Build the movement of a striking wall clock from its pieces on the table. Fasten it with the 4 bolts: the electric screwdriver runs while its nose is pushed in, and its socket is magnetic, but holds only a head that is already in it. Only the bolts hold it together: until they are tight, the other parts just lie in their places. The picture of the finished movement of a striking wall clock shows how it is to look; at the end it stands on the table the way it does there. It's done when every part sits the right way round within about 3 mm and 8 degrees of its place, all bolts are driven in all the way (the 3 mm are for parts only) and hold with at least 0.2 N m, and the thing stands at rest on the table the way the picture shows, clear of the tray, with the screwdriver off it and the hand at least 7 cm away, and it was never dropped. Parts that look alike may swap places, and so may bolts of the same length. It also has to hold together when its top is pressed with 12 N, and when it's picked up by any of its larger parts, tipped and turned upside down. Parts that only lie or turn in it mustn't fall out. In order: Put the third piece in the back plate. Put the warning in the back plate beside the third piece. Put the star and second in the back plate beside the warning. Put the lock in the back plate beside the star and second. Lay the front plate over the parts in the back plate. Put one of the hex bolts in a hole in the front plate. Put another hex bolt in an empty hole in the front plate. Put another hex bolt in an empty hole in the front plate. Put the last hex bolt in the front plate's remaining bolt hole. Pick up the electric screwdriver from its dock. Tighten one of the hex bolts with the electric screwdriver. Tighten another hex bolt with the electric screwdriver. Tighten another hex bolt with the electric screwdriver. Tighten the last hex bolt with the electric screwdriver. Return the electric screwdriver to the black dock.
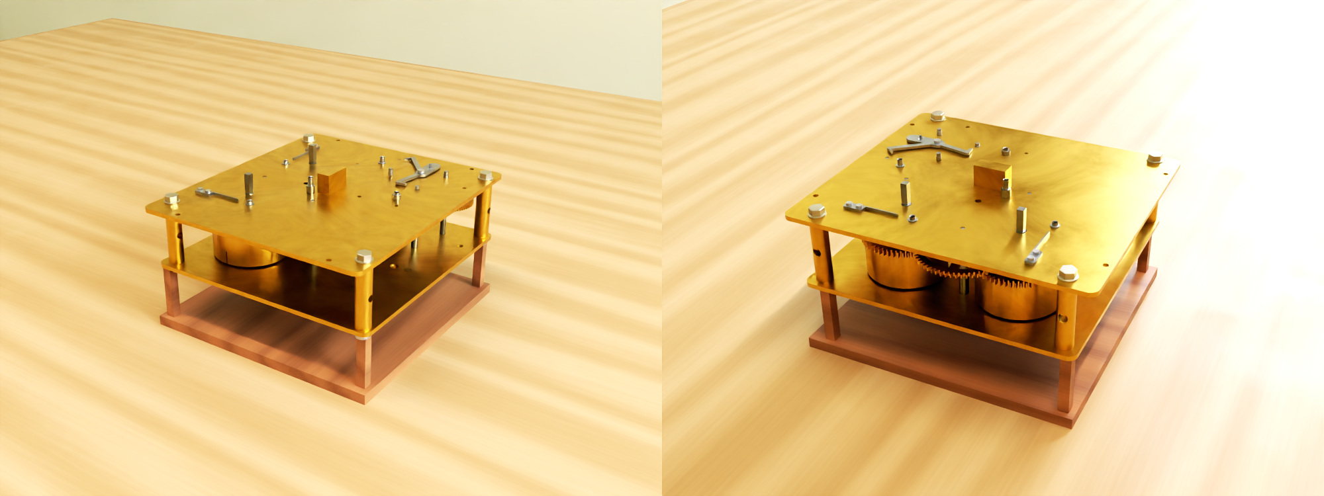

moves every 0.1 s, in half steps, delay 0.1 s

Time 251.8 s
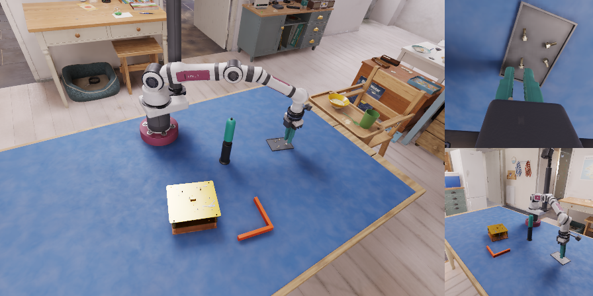C545 R598696467510599506451500587013

hold
R502502499
hold
hold
hold
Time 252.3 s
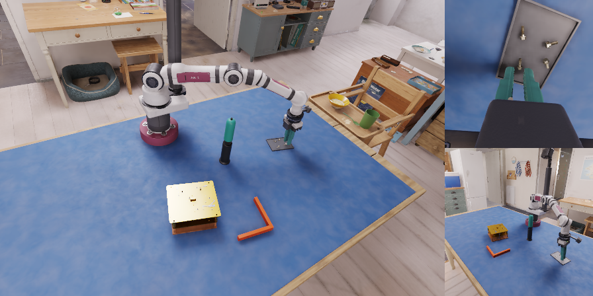C545 R599698467511599507451499587013

hold
R500502500
R500504500
R501508502499498498500
R501512502
R501514502
R501510502
